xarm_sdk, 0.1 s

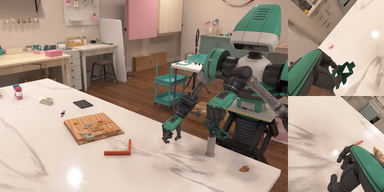R 493 -188 59, -3 0 -100, 97 -25 -3, 20, tips 17 22 107, 17 71 108, 7 44 75, -10 40 66, -21 39 60. L 579 70 280, 1 3 -100, -96 29 0, 3, tips 15 -34 124, 16 -60 125, 7 -45 63, -10 -43 56, -22 -41 51. Base. Camera 1435 474 713, -70 -63 -34, -68 74 2
right.set_servo_cartesian([492.6, -187.9, 58.9, -178.1, 0.6, 75.3])
right.set_gripper_position(181)
right.move_thumb(16.9, 22.0, 106.6)
right.move_index(16.8, 71.3, 107.8)
right.move_middle(6.6, 43.7, 74.7)
right.move_ring(-9.6, 40.1, 66.0)
right.move_little(-21.3, 38.7, 59.8)
left.set_servo_cartesian([579.1, 69.5, 280.3, -179.8, 1.6, -107.0])
left.set_gripper_position(31)
left.move_thumb(15.4, -34.2, 123.9)
left.move_index(16.0, -60.5, 125.4)
left.move_middle(6.7, -44.9, 62.6)
left.move_ring(-10.1, -42.6, 55.6)
left.move_little(-22.1, -41.4, 50.7)
base.move(0.0, 0.0, 0.0)

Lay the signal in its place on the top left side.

right.set_servo_cartesian([492.6, -188.1, 58.7, -178.1, 0.6, 75.3])
right.set_gripper_position(182)
right.move_thumb(16.1, 22.1, 106.7)
right.move_index(17.1, 71.8, 107.8)
right.move_middle(6.6, 43.7, 74.1)
right.move_ring(-9.8, 40.1, 65.7)
right.move_little(-21.2, 39.0, 59.4)
left.set_servo_cartesian([570.7, 69.9, 275.9, -180.0, 0.2, -107.0])
left.set_gripper_position(0)
left.move_thumb(16.4, -44.4, 120.8)
left.move_index(17.6, -49.4, 122.0)
left.move_ring(-10.6, -42.1, 56.3)
left.move_little(-21.9, -41.4, 50.6)
base.move(0.0, 0.1, 0.0)
